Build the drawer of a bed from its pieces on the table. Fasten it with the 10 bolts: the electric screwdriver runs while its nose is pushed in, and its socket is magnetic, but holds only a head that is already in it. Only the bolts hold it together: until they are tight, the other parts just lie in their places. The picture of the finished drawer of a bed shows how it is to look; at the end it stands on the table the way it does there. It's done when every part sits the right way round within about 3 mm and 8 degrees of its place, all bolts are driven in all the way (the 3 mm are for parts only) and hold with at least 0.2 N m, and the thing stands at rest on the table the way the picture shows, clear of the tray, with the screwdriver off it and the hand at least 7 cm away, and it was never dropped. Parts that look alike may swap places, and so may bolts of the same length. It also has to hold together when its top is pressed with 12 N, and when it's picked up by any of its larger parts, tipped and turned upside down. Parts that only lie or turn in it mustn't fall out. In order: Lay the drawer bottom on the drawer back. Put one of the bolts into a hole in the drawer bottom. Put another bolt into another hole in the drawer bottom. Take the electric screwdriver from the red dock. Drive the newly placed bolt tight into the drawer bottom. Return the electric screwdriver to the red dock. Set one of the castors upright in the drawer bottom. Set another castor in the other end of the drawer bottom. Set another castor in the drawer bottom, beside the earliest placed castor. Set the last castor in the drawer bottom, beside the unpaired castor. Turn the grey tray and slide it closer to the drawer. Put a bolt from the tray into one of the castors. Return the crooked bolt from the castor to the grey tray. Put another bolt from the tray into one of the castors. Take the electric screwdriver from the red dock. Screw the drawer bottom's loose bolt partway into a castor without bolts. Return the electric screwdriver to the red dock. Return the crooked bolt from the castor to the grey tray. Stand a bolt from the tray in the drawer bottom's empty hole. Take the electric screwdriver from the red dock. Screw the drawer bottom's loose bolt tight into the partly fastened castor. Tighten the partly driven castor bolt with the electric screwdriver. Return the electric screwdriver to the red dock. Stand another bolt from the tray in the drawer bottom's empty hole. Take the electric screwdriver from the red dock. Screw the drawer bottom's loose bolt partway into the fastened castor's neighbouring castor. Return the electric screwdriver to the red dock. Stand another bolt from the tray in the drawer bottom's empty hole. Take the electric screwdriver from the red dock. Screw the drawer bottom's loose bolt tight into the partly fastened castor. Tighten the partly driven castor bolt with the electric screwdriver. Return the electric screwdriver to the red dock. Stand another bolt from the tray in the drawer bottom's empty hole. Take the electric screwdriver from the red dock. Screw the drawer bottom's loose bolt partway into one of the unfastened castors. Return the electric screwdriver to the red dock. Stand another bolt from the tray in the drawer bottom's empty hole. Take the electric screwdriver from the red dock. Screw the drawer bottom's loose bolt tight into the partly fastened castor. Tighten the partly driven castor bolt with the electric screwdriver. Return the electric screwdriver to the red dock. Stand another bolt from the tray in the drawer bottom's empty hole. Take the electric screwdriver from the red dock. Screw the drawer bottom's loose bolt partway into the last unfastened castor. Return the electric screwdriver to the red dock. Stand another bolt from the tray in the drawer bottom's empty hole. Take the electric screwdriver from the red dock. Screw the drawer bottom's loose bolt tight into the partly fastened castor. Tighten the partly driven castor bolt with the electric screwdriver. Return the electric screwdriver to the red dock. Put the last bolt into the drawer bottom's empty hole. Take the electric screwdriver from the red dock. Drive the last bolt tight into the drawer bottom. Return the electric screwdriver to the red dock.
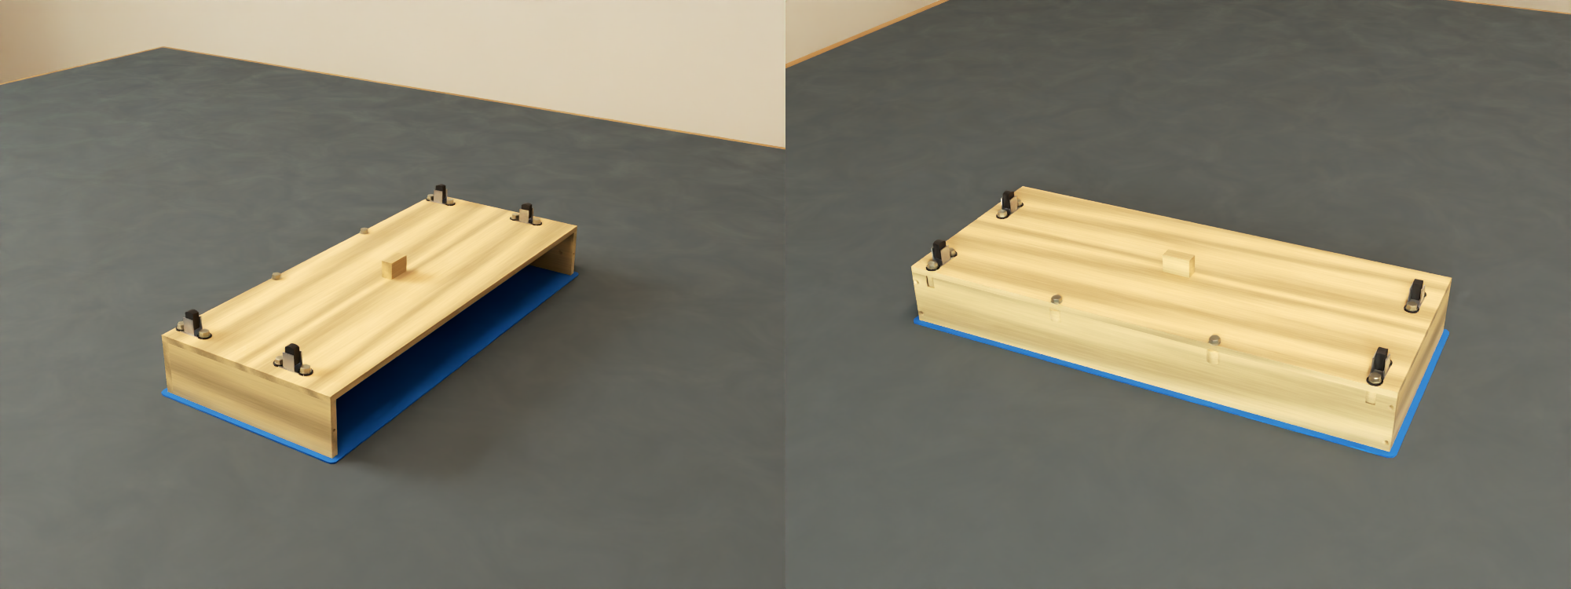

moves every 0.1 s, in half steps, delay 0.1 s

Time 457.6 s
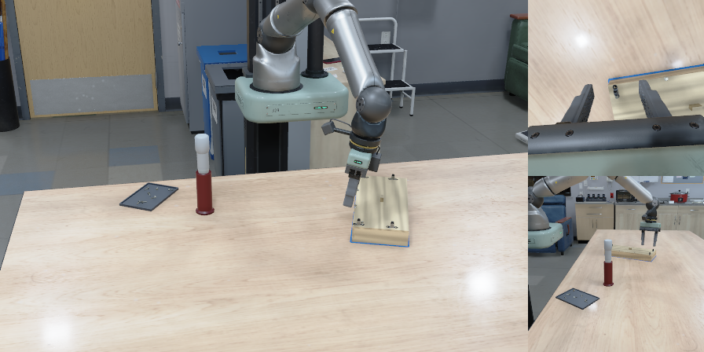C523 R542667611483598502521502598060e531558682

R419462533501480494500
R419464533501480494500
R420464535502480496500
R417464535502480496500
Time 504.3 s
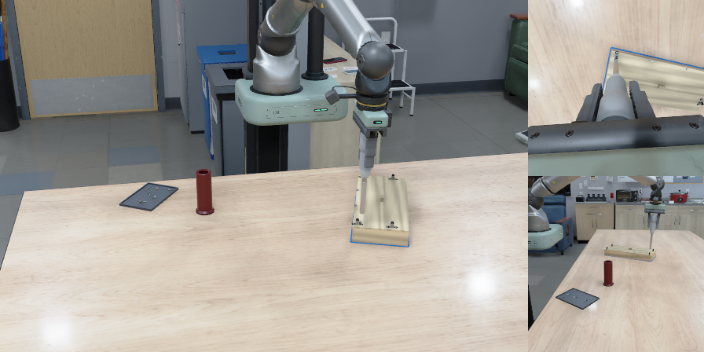C523 R554645605497600504480495598035e525557682

R503498495500464500500
R502498496503466500500
R503500495503466500500
R503500495501466502500
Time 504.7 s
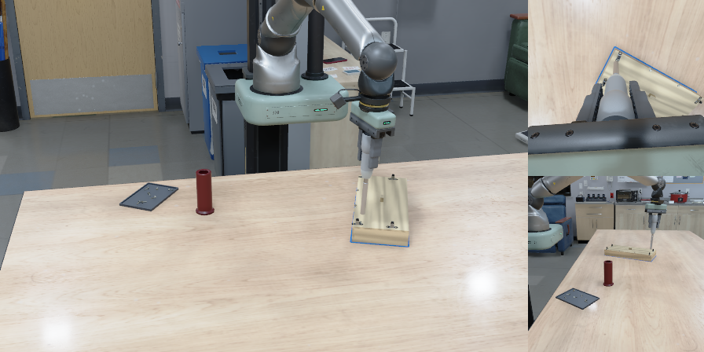C523 R554645604496600504454494589035e525559681

R503498497501464502500e494508492
R503498497501464502500
R503498497501466502500
R506498498503466500500
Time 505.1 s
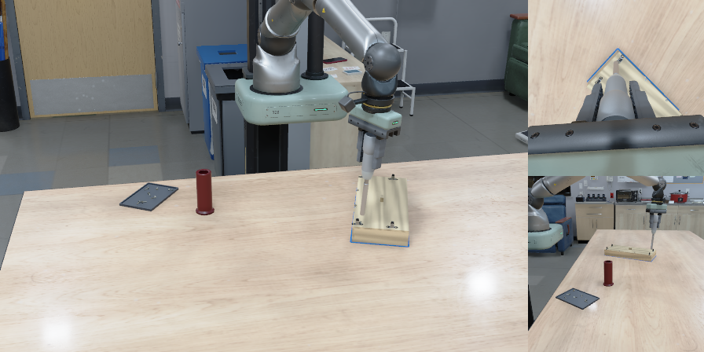C523 R555645603493600504432493573035e524560680

R506498498503464500500
R503500497501464502500
R504498499500466503500
R504498499501466502500
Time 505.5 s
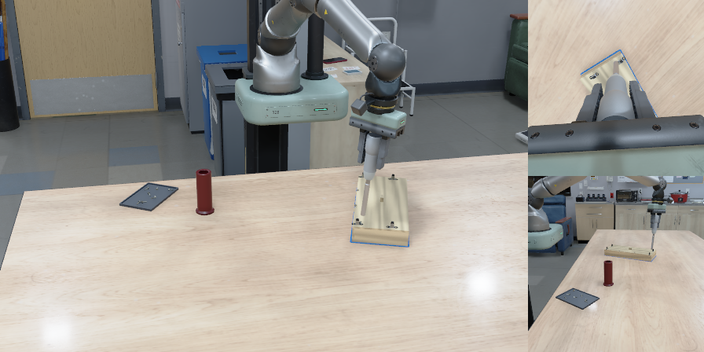C523 R556645602491600503415491552035e525562679

R506498501501466502500
R504498499501466502500
R504496499500468500500
R502498499500474500500
